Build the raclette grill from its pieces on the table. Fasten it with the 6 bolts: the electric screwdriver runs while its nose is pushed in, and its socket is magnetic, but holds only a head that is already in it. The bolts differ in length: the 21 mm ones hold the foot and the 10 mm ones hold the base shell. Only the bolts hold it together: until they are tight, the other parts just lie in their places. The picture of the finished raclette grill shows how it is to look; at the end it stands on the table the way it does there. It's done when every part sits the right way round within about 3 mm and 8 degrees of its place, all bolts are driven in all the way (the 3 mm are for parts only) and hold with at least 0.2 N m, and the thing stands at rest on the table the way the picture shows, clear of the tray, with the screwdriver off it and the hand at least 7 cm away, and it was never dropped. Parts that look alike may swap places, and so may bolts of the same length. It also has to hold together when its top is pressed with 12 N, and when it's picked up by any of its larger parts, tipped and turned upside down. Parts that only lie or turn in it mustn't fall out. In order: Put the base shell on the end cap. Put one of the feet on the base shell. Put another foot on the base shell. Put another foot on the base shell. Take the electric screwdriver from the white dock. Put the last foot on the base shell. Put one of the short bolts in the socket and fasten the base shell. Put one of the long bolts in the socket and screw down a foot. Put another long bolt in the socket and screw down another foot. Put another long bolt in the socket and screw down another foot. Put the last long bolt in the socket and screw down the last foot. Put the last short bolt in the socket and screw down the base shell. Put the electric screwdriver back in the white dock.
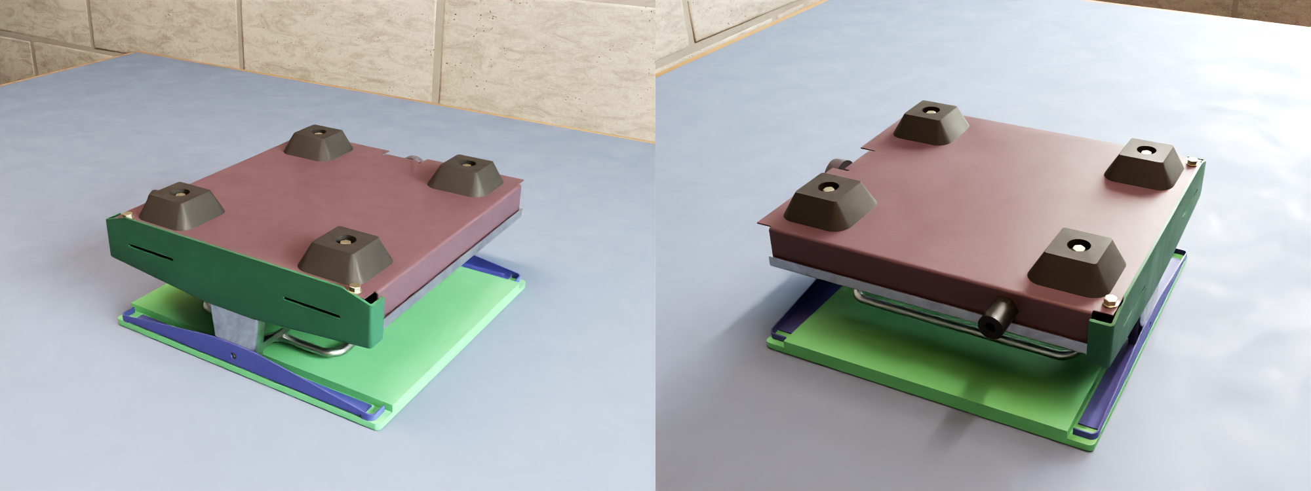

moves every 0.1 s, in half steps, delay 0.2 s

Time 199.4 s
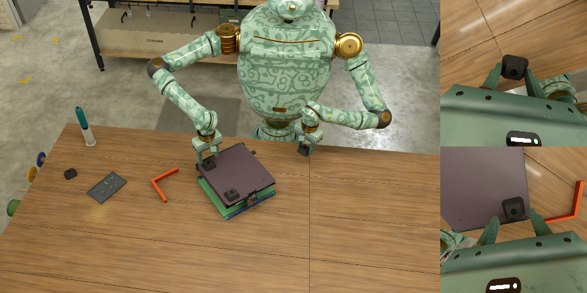C546 R475808527498600500414498449062e429731580 L577817547501600500423500564047e647777550

L424470444502440500500
L421484440500444500500e425478467
L419494440498446502500
L415496438498446502500
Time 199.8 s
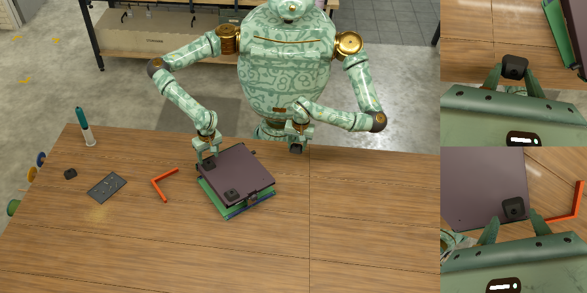C546 R475808527498600500414499449062e428731579 L564806537501600502403501524047e634766535

L415498438498448502500
L415498438498448502500e415492494
L419502438496448502500
L427510439496450502500
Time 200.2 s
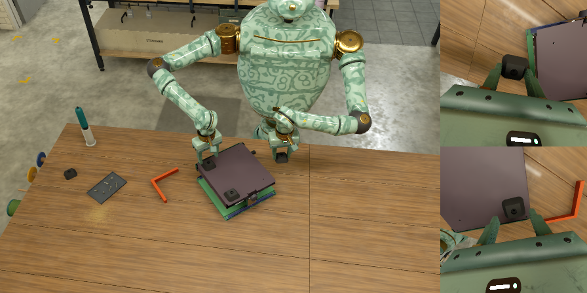C546 R475808527498600500414498449062e429731579 L546805524501600503401501485047e616763531

L446526454496462502500
L466540472498476502500
L483540489498488502500
L496528496
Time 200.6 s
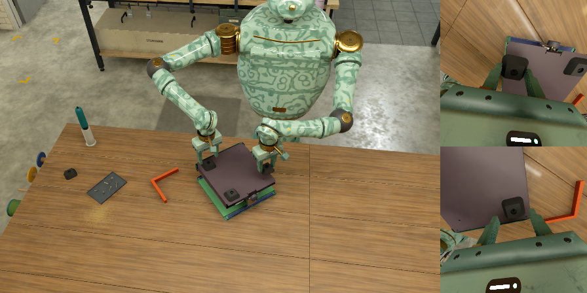C546 R475808527498600500414499449062e429731580 L531807512500600503412501452047e600761531

L500516500
hold
hold
hold
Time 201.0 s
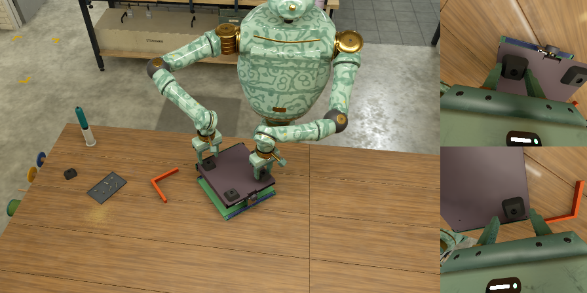C546 R475808527498600500414499449062e429731580 L529813510499600502415500448047e597764534

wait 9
L502504498
L503510492
L503512492
L502512498498502500500
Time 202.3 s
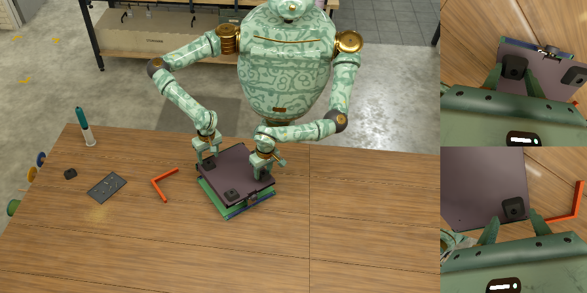C546 R475808527498600500414499449062e429731580 L529814510499600502415500448047e597764534

hold
L500502502500500500515
hold
hold
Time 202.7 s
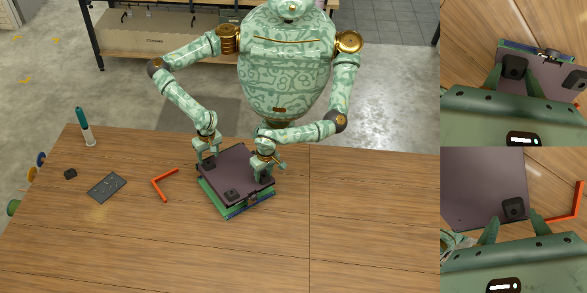C546 R475808527498600500414499449062e429731580 L529816509499600501414499449047e597765534

hold
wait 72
R500492502 L500492500
R502474500 L500474500
R502452500 L502458498
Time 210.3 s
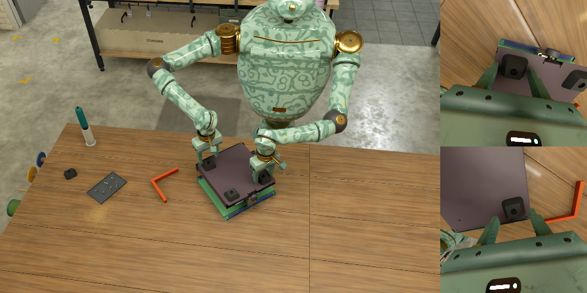C546 R475808527498600500414499449062e429731580 L529816509499600501414500448062e597765534

R500430500 L502452498
R498420502 L500456498
R498430502 L500474500
R500450500
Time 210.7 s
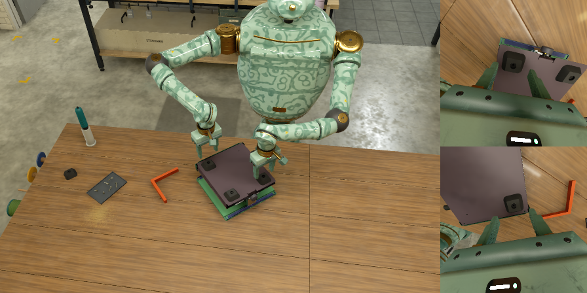C546 R475797527498600499414498449062e428727581 L529808508499600501414499448062e598761532

R500474500
R500492500
hold
hold
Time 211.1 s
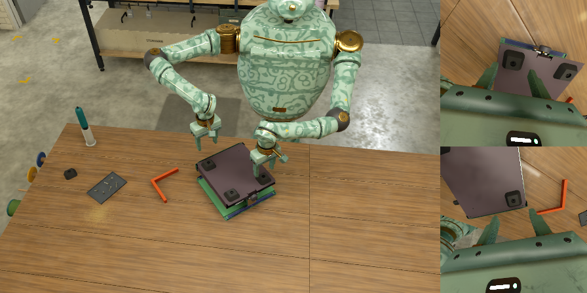C546 R475788527498600500414499449062e427722582 L529806508499600501414500448062e598760531

hold
B500498500
B500494500
B500490500
B500486500
B500481500
